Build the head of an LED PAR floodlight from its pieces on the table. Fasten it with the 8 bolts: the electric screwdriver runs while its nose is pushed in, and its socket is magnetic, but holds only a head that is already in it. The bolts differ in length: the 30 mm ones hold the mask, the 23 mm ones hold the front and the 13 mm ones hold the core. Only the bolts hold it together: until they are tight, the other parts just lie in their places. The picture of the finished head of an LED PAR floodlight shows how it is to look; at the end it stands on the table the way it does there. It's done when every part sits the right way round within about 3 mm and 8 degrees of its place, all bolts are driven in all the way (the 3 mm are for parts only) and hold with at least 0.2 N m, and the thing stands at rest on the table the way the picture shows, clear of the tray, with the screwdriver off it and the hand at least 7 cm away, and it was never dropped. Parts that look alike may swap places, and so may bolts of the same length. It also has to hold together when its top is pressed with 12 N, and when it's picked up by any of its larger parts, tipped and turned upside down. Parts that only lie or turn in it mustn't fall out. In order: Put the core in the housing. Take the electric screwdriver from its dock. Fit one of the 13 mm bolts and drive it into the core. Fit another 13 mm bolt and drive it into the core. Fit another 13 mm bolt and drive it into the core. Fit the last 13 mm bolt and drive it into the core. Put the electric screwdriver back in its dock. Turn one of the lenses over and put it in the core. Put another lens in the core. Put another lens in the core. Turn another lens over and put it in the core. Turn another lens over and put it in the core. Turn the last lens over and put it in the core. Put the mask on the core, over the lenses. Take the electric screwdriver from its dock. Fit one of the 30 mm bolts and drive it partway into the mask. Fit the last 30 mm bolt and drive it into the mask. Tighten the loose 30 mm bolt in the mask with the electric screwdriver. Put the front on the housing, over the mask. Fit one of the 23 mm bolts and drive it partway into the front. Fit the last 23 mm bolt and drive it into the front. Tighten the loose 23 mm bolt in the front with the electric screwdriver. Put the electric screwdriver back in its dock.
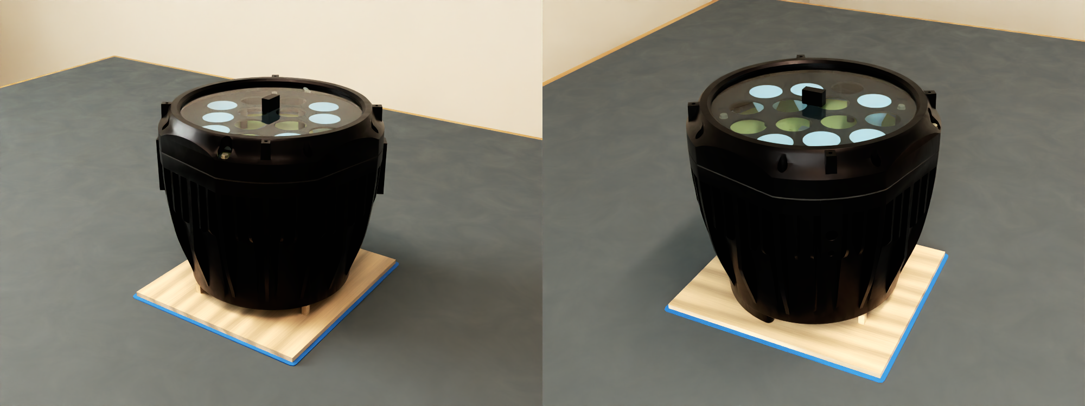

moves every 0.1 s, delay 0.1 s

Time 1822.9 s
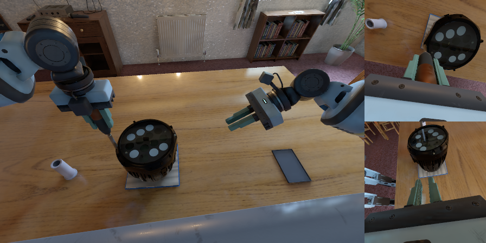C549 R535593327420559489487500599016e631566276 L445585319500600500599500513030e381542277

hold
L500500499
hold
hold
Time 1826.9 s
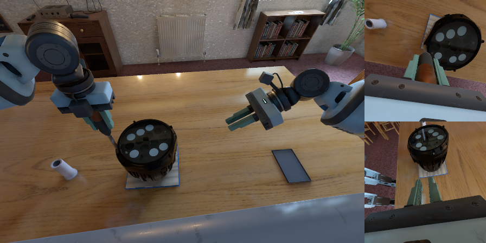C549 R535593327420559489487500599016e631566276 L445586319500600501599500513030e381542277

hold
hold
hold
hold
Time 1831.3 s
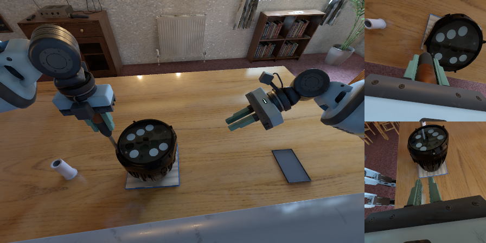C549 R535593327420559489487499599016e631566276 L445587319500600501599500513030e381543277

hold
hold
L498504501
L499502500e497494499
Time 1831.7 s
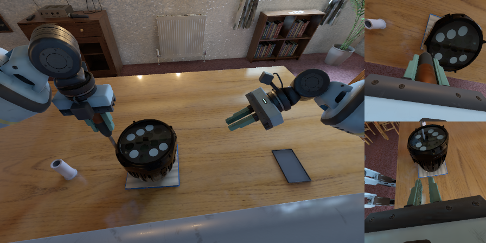C549 R535593327420559489487499599016e631566276 L445587319500600501599500512030e385560279

L499496500e496486499
L500490501e497481500
L503483502e500476503
L508476502e504473506
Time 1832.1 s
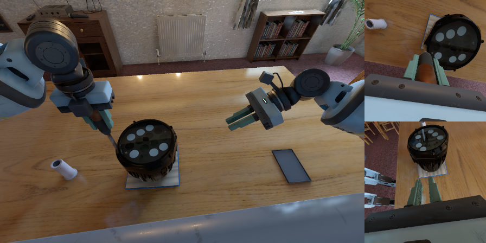C549 R535593327420559490487499599016e631566276 L445584319500600501599500513030e384555279

L517477505e510471510
L525482509e517469513
L535490512e525470516
L542495513
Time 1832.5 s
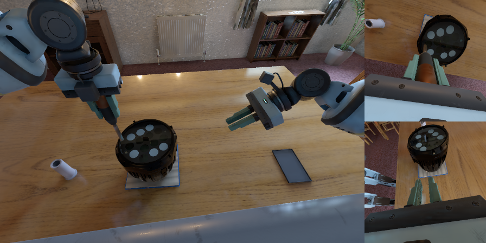C549 R535593327420559489487499599016e631566276 L454576322500600501599500513030e388542283

L547502512e538492522
L549505512
L548504512
L545503512
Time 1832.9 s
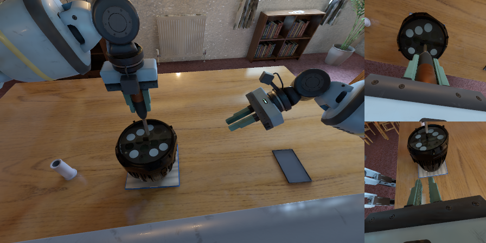C549 R535593327420559489487500599016e631566276 L474576327500600500599500513030e404536292

L540504511
L534504509
L524505506e523499504
L515505503
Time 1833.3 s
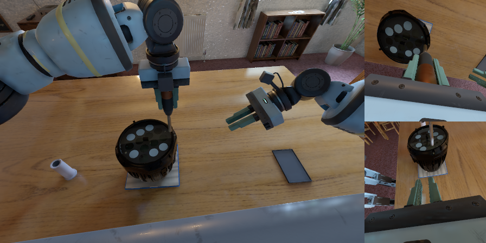C549 R535593327420559489487500599016e631566276 L491578332500600501599500513030e422537297

L507504501
L501505499
hold
hold
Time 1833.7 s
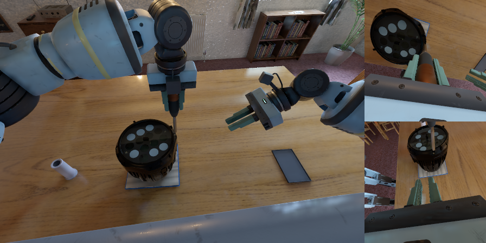C549 R535593327420559489487500599016e631566276 L493581333500600501599500513030e425537298

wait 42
L500500500
L500501500
L500502500
L500503500
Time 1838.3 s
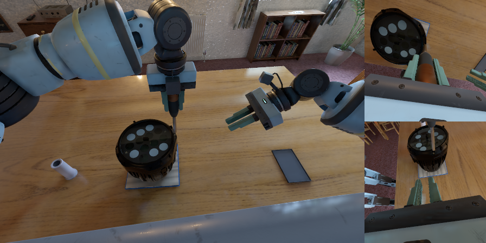C549 R535593327420559489487500599016e631566276 L493581333500600501599500513030e425538298

L500503500
L500504500
L500504500
L500505500
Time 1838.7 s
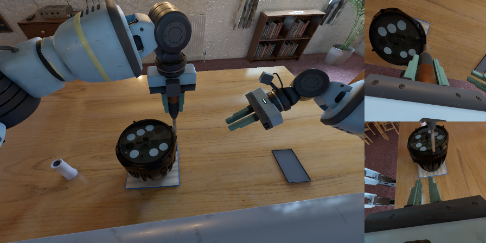C549 R535593327420559489487500599016e631566276 L493583333500600501599500513030e425539298

L500504500
L500504499
L500503499
L500499500
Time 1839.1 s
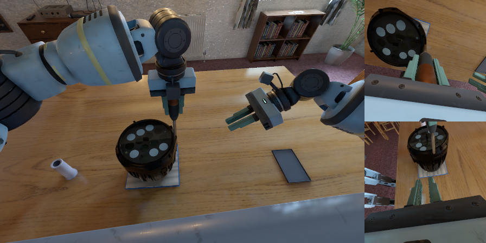C549 R535593327420559489487500599016e631566276 L493585333500600501599500513030e425540298

hold
hold
hold
hold
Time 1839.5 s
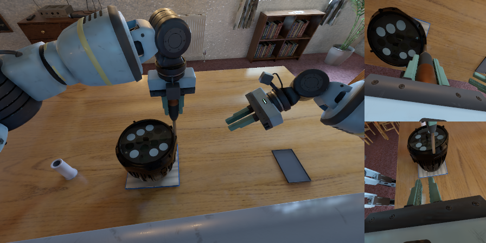C549 R535593327420559489487500599016e631566276 L493585333500600501599500513030e425540298

hold
hold
L499500499
hold
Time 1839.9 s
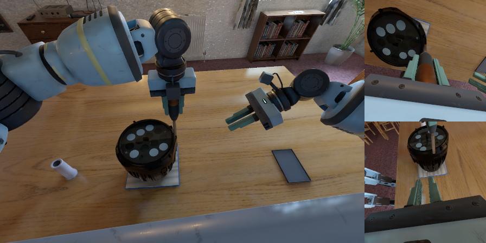C549 R535593327420559489487500599016e631566276 L493585333500600501599500513030e425540298

L500500499
hold
L501500500
L502500501
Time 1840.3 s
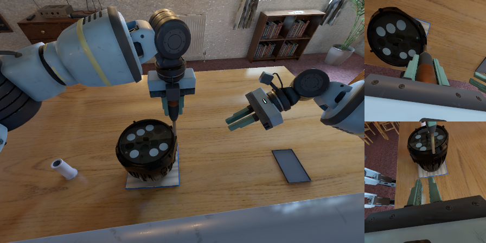C549 R535593327420559489487500599016e631566276 L493585332500600501599500513030e424540298

L501499502
L500499503
L499499502
hold
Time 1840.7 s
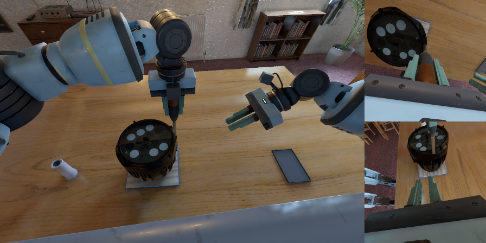C549 R535593327420559489487499599016e631566276 L493586333500600499599500512030e425540299

L498499500
hold
L499499499
L499499498501500501500
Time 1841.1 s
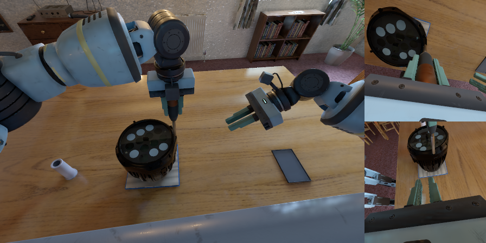C549 R535593327420559489487499599016e631566276 L493586333501600500599499513030e424541298

L500498499
hold
L500498501
hold
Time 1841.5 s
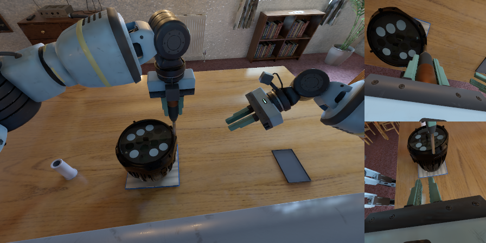C549 R535593327420559489487500599016e631566276 L493585332500600501599500512030e424540298

hold
hold
hold
L500500500
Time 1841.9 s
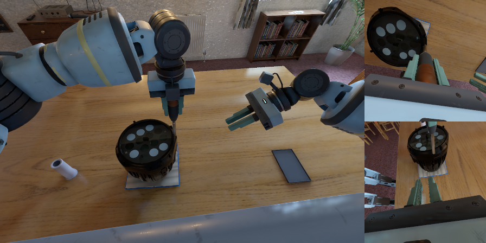C549 R535593327420559489487500599016e631566276 L493585332500600501599500512030e424540298

L500503500
L500506500
L499508500
L499507500
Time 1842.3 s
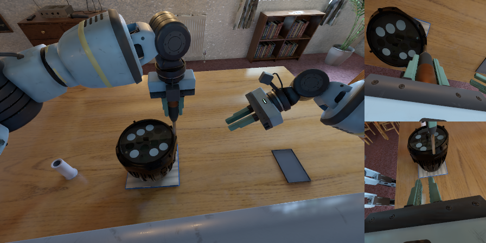C549 R535593327420559490487499599016e631566276 L493586333500600501599500512030e424541299

hold
L500506501
hold
L499506500
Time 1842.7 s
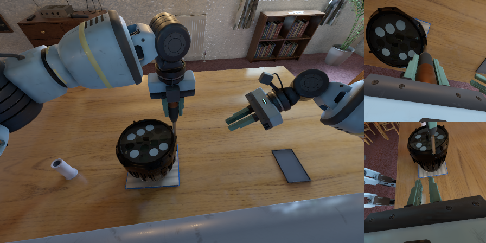C549 R535593327420559489487500599016e631566276 L493587333500600501599500513030e424541299

L499506500
hold
L499507500
hold
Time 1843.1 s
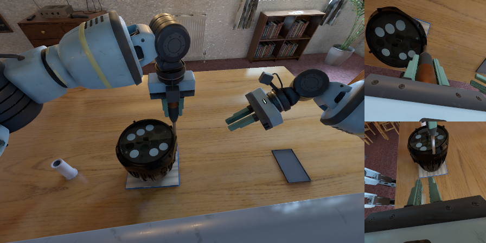C549 R535593327420559489487500599016e631566276 L493587333500600501599500512030e424541299

hold
hold
hold
hold
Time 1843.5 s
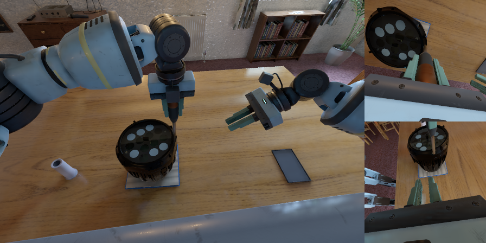C549 R535593327420559489487500599016e631566276 L493587333500600501599500512030e424541299

L500507500
hold
hold
hold
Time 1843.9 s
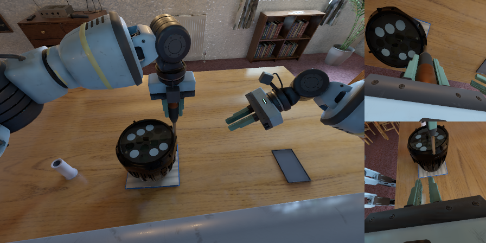C549 R535593327420559489487499599016e631566276 L493587333500600501599500513030e424541299

hold
L499507500
hold
hold
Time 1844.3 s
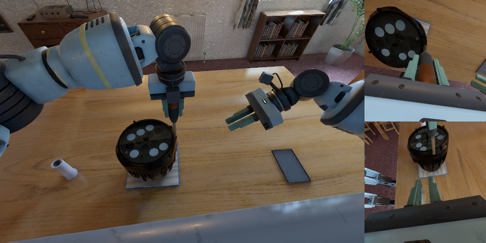C549 R535593327420559489487499599016e631566276 L493587333500600501599500512030e424542299

hold
hold
L499507501
hold
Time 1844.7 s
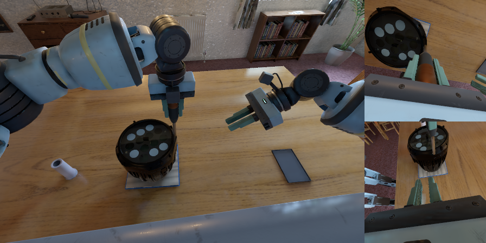C549 R535593327420559489487499599016e631566276 L493587333500600501599500512030e424542299

hold
L500507500
hold
hold
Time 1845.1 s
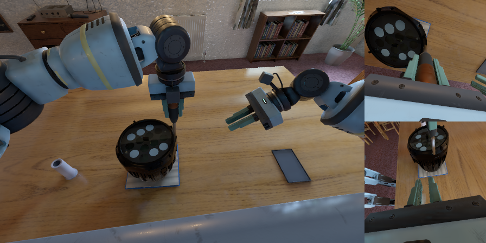C549 R535593327420559490487499599016e631566276 L493588333500600501599500513030e424542299

L499507500
hold
hold
hold
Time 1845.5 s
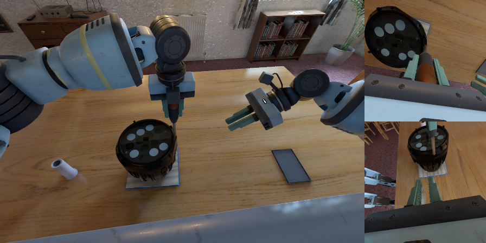C549 R535593327420559490487499599016e631566276 L493588333500600501599500513030e424542299

hold
hold
hold
hold
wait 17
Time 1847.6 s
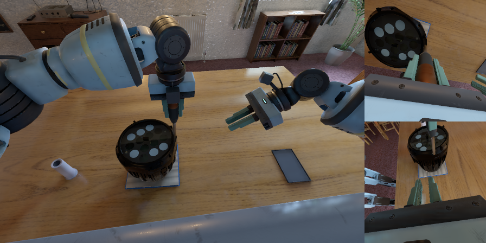C549 R535593327420559490487499599016e631566276 L493588333500600501599500512030e424542299

hold
hold
hold
hold
hold
